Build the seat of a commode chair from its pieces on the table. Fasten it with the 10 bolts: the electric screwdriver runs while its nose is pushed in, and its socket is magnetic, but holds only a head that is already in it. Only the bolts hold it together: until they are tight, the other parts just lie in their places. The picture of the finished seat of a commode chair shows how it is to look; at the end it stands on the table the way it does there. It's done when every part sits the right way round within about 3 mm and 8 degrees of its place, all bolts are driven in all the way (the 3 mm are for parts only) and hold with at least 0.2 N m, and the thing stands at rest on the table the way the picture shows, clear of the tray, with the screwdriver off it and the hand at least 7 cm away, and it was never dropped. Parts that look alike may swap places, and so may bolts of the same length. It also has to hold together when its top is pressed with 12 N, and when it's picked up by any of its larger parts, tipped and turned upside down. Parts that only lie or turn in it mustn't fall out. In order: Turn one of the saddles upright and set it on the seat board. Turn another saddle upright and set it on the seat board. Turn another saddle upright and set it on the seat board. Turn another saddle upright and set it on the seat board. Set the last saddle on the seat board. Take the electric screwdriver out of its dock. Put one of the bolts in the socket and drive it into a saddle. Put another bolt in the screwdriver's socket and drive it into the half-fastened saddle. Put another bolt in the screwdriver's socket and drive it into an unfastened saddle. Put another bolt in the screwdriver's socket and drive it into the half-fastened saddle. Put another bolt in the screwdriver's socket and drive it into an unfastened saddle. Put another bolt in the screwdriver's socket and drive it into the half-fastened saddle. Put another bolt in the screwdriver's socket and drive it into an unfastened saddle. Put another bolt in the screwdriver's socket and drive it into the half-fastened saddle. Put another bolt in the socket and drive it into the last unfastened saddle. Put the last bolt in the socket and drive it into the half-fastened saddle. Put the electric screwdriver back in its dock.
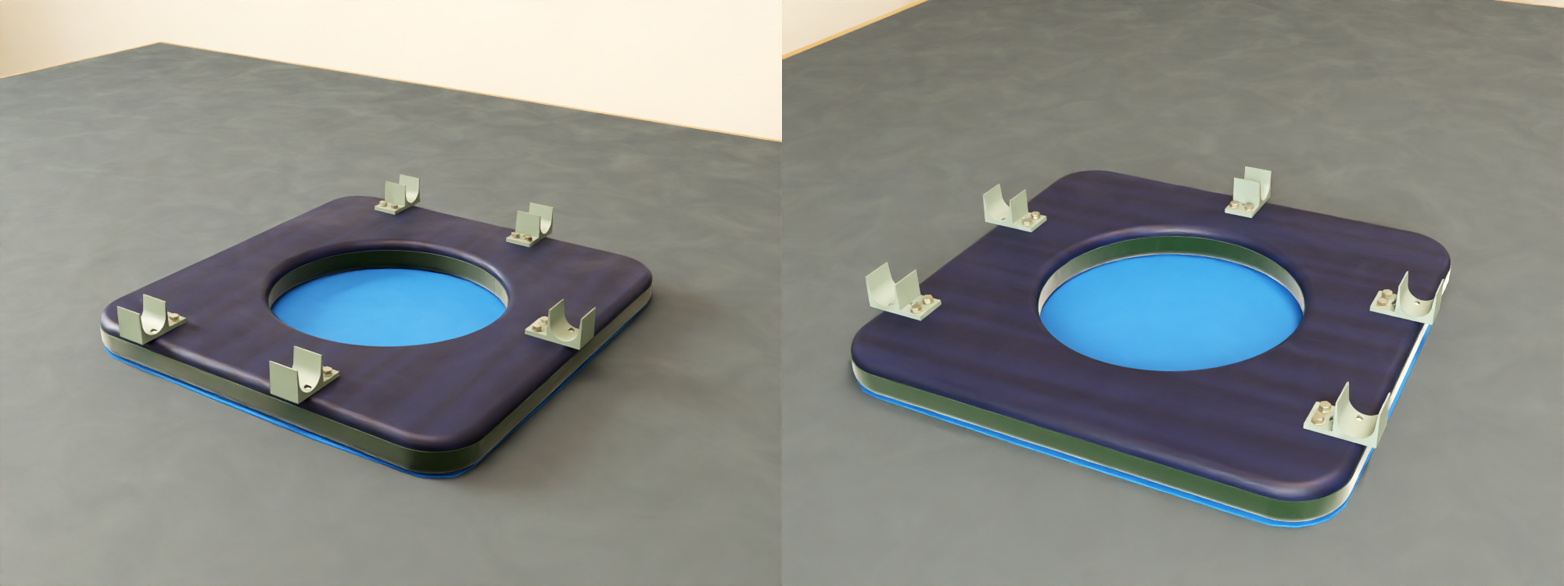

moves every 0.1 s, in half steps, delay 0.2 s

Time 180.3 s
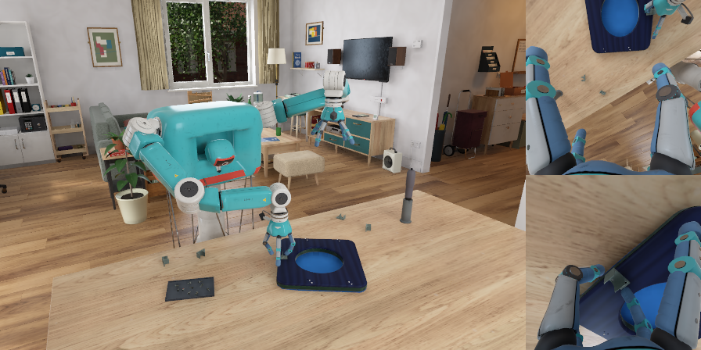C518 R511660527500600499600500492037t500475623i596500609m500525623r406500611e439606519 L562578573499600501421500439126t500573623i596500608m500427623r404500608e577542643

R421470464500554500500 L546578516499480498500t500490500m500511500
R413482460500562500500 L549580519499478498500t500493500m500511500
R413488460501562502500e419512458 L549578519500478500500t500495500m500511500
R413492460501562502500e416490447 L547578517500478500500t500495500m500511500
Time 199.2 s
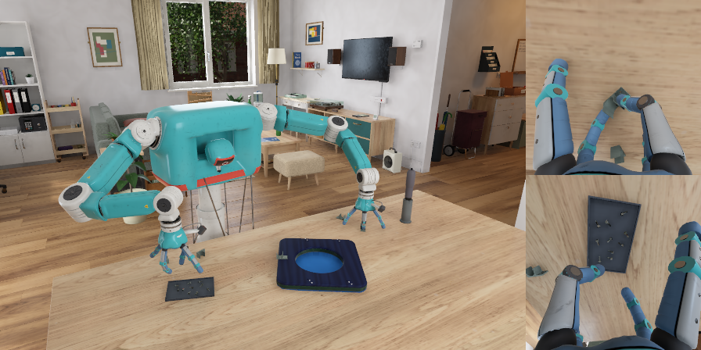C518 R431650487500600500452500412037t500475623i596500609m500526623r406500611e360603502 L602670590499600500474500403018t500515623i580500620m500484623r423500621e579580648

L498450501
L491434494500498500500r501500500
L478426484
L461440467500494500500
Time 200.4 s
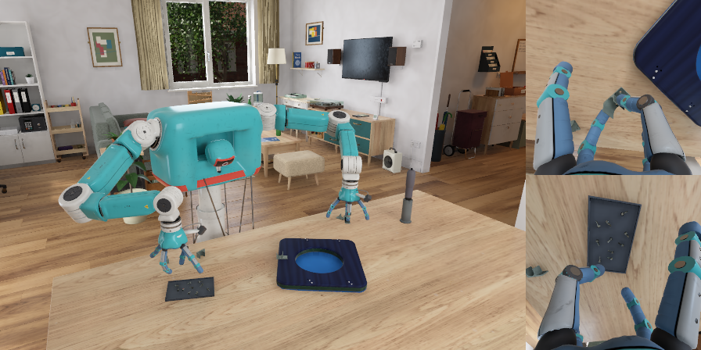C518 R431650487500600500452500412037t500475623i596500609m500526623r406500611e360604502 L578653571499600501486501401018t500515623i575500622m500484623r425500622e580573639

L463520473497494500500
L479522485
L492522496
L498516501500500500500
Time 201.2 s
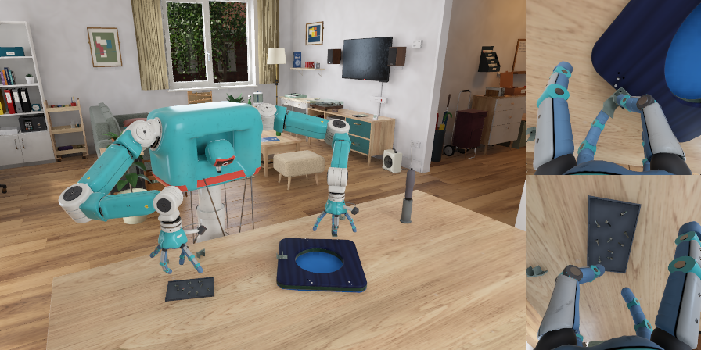C518 R431650487500600500452500412037t500475623i596500609m500526623r406500611e360604502 L566661561499600500492500400018t500515623i575500622m500484623r425500622e577580628

L500496503
hold
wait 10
L502498499
L505498496
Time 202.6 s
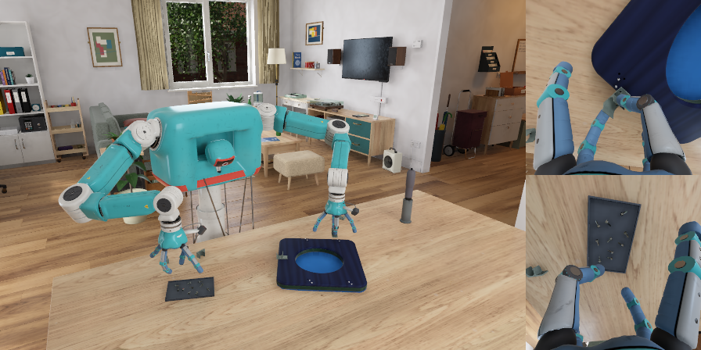C518 R431650487500600500452500412037t500475623i596500609m500526623r406500611e360604502 L566661561499600500492500400018t500515623i575500622m500484623r425500622e577580628

L508500491
L510500487t500493496
L512502486500502500500
L513506488
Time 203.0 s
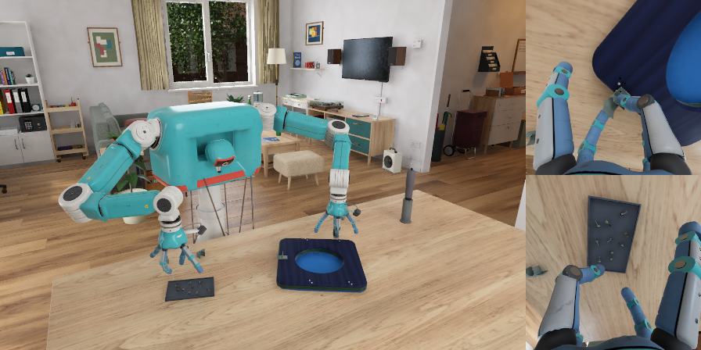C518 R431650487500600500452500412037t500475623i596500609m500526623r406500611e360604502 L568662560499600500492500400018t500515623i575500622m500484623r425500622e576581627

L508508491
L502508496
L500504500
hold
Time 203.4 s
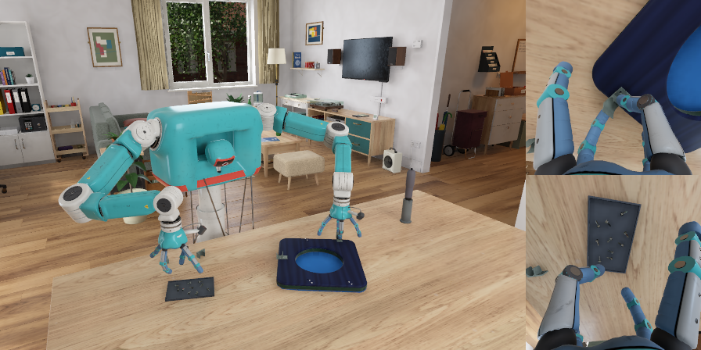C518 R431650487500600500452500412037t500475623i596500609m500526623r406500611e360604502 L570664557499600500491500400018t500515623i575500622m500484623r425500622e575582625

hold
hold
hold
Lt500494497
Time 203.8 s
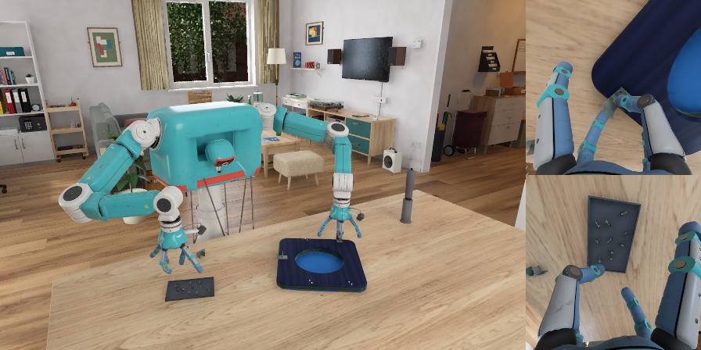C518 R431650487500600500452500412037t500475623i596500609m500526623r406500611e360604502 L570664557499600500491500400017t500515623i575500622m500484623r425500622e575583624

Lt500495498m500508496
Lt500498499m500503499
Lt500501500m500499500
L500498500t500502500m500498500
Lt500503500m500497500
Lt500504500m500496500
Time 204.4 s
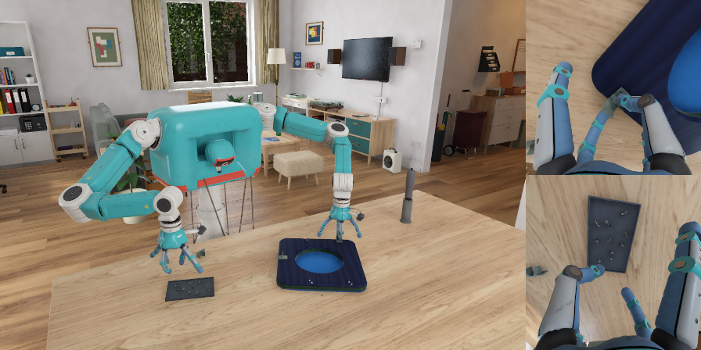C518 R431650487500600500452500412037t500475623i596500609m500526623r406500611e360604502 L570664557499600500491500400019t500515623i575500622m500483624r425500622e575583624

Lt500508500i510500495m500492499r490500495
Lt500507500i512500494r486500492
Li515500491r488500493
L498496501i513500491m500498500r489500493
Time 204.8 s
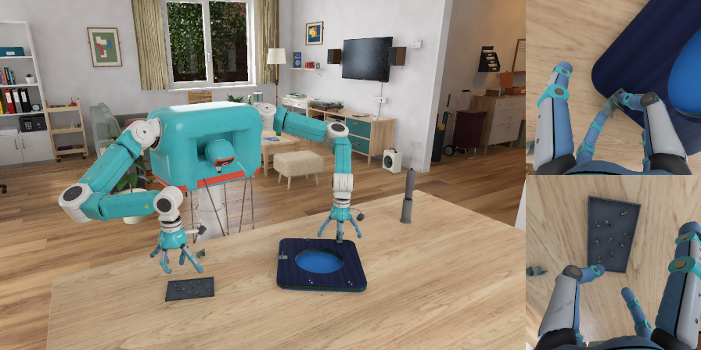C518 R431650487500600500452500412037t500475623i596500609m500526623r406500611e360604502 L570664557499600500491500400031t500522623i579500620m500477623r421500620e575583624

Lt500501500i510500492r492500495
Lr493500495
hold
Li503500497r498500498
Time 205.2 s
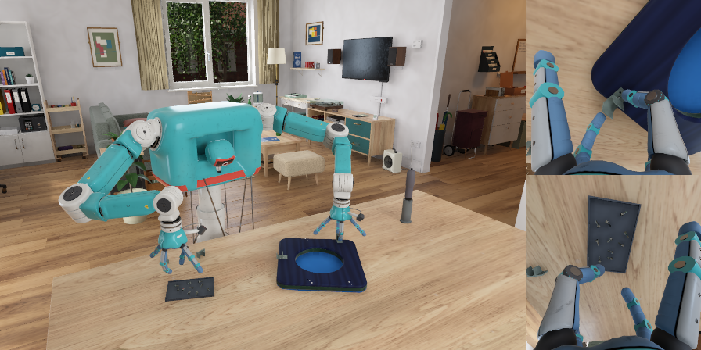C518 R431650487500600500452500412037t500475623i596500609m500526623r406500611e360604502 L570664557499600500491500400038t500525623i593500611m500474623r408500612e575583624

hold
hold
Li502500498r498500498
Lr497500497
hold
hold
Lr498500498
Li502500498
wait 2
Li502500498r498500498
hold
Li502500498
Li504500496r498500498
Li505500496
hold
Lr498500498
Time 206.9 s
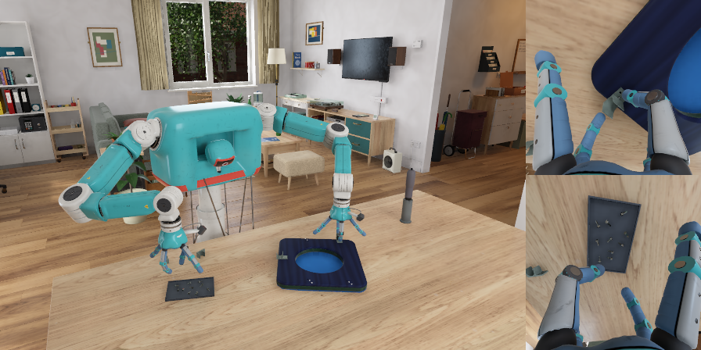C518 R431650487500600500452500412037t500475623i596500609m500526623r406500611e360604502 L570664557499600500491500400038t500525623i592500613m500474623r408500612e575583624

Lr496500496
hold
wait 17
L498484501
L498468501
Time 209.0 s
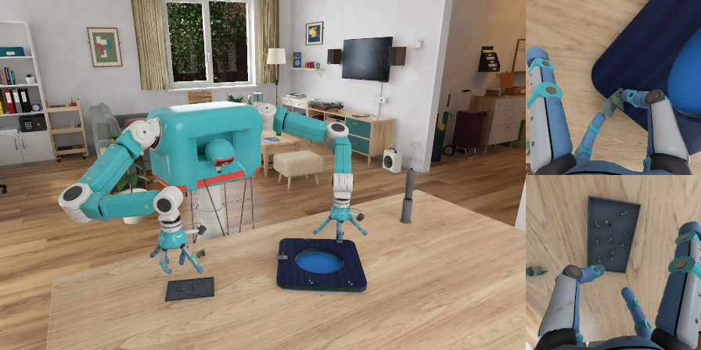C518 R431650487500600500452500412037t500475623i596500609m500526623r406500611e360604502 L570664557499600500491500400038t500525623i596500609m500474623r408500612e575583624

L500458500
L498460501
L498470501
hold
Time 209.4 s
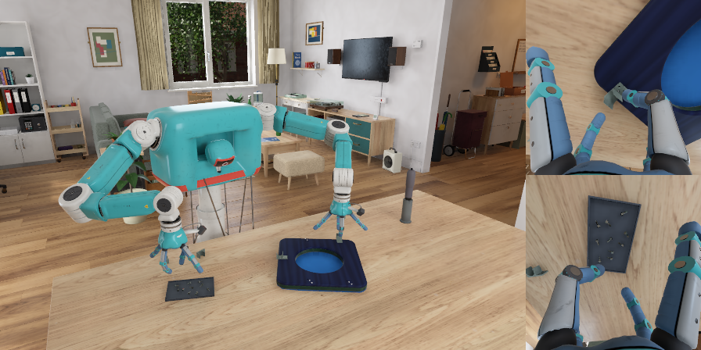C518 R431650487500600500452500412037t500475623i596500609m500526623r406500611e360604502 L570657557499600500491500400038t500525623i596500609m500474623r408500612e576579625

hold
hold
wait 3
R496496501 L498496497 B499500495
R487496502500502500500 L494496489500502500500 B498500486
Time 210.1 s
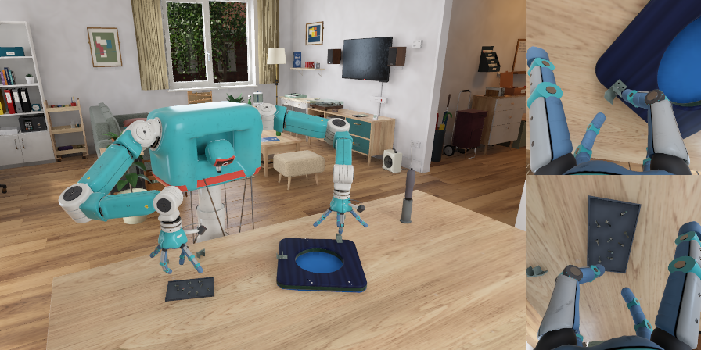C518 R431650487500600500452500412037t500475623i596500609m500526623r406500611e360604502 L570656557499600500491500400038t500525623i596500609m500474623r408500612e576578626

R474496505500506500500 L486496478500506500500 B498500474
R462498506500508500500 L479496465500508500500 B497499464
R459498505500508500500 L477496462500508500500 B495498456
R461498504500508500500 L477498465500508500500 B494497448
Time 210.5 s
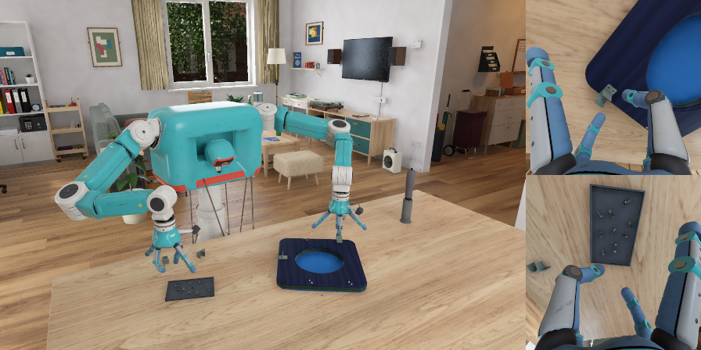C518 R421650489500600500445500416037t500475623i596500609m500526623r406500611e349602510 L565656548499600500483500401038t500525623i596500609m500474623r408500612e575579613

R462496506500508500500 L475496466500508500500 B493495439
R462498509500508500500 L471496464499508498500 B492494431
R463498510500508500500 L467496469499508498500 B492492424
R463496510500508500500 L468498474500508500500 B491490418
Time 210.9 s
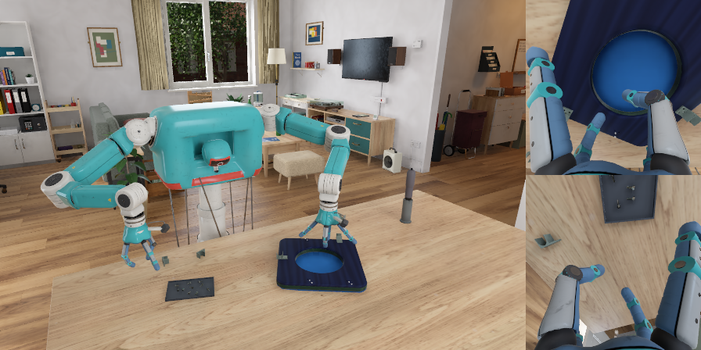C518 R398650497500600500431500428037t500475623i596500609m500526623r406500611e332600527 L550656529499600501466500406038t500525623i596500609m500474623r408500612e570580595

R467496509500506500500 L472498479500506500500 B491487414
R473498510500504500500 L474496485500504500500 B491485410
R477498509500504500500 L473496487500504500500 B491483408
R483496507 L478496494 B492481407
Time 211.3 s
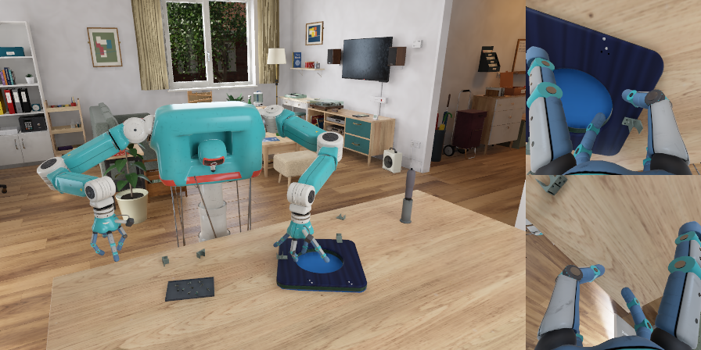C518 R368650515500600500414500448037t500475623i596500609m500526623r406500611e311597561 L523656507499600501442500418038t500525623i596500609m500474623r408500612e558581567

R484496505 L483498497 B493478407
R487498502 L487498500 B495476409
R493498500 B497474412
R500498493500498500500 L504496505500498500500 B498472424
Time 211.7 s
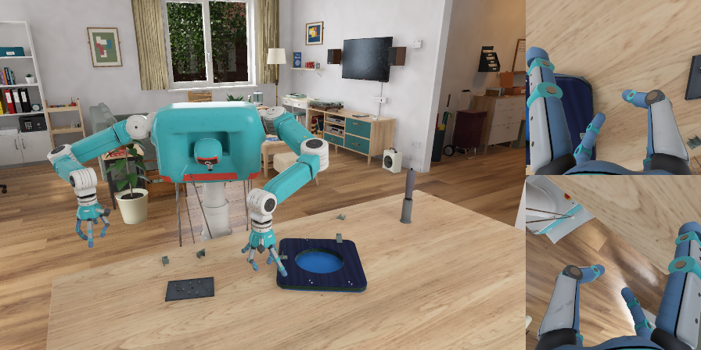C518 R342650543500600500404500472037t500475623i596500609m500526623r406500611e300594608 L489656494500600501423501436038t500525623i596500609m500474623r408500612e536582540

R508498474500494500500 L524498509500494500500 B499470440
R517496465500490500500 L540498513500490500500 B499468448
R515496464500490500500 L538498511500490500500 B499466462
R517496463500490500500 L543498511500490500500 B500465470
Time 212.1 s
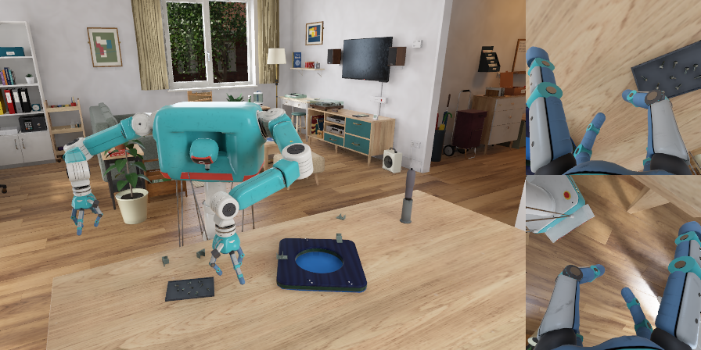C518 R330650563500600500401500490037t500475623i596500609m500526623r406500611e302596631 L466656489500600501413500451038t500525623i596500609m500474623r408500612e525581526

R515496467500492500500 L540496513500490500500 B501464478
R515498467500490500500 L538496511500490500500
R519496459498488501500 L547498510500490500500
R519496469498492501500 L540496510500492500500
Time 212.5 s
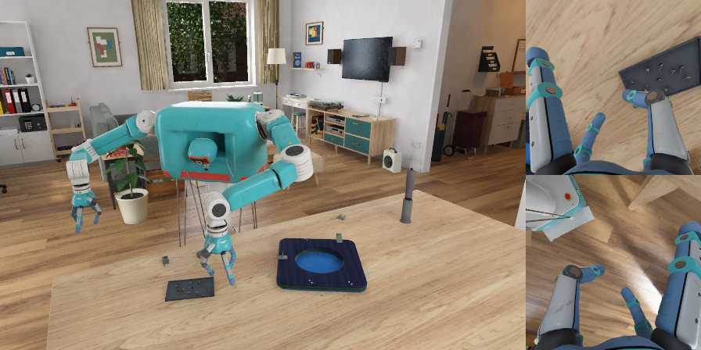C518 R328650565500600501400500491037t500475623i596500609m500526623r406500611e305598633 L464656489500600501412500452038t500525623i596500609m500474623r408500612e526581521

R510496483500496500500 L523496508500494500500
R502498496
L500496503
R501496504 L497496502500502500500
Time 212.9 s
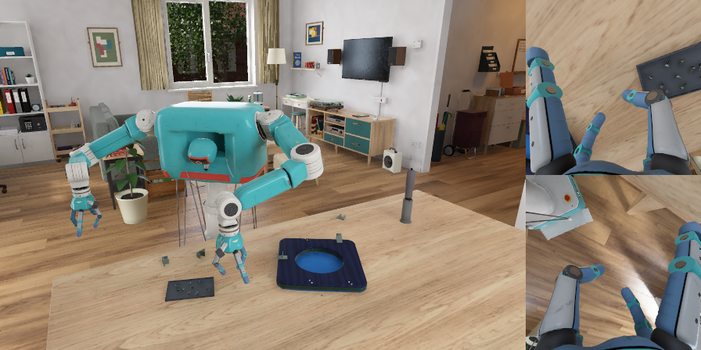C518 R332650557500600501401500484037t500475623i596500609m500526623r406500611e306601625 L473656491500600501416501446038t500525623i596500609m500474623r408500612e534579523

L497498500
R498498504
hold
R501496502 B500500500
